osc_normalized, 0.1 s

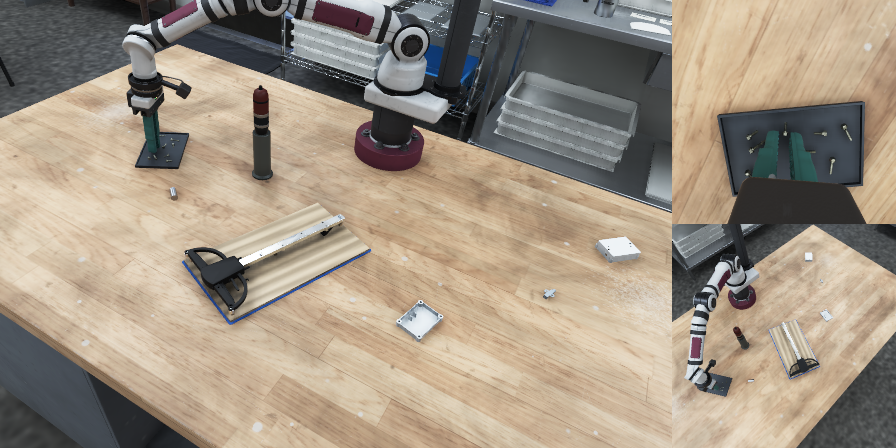R 340 -451 782, 2 -5 -100, -93 -38 0, 10. Camera 1030 378 1448, -68 -33 -66, -50 86 8

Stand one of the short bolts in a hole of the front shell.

[0.000, 0.002, -0.010, 0.000, 0.000, 0.000, 0.74]
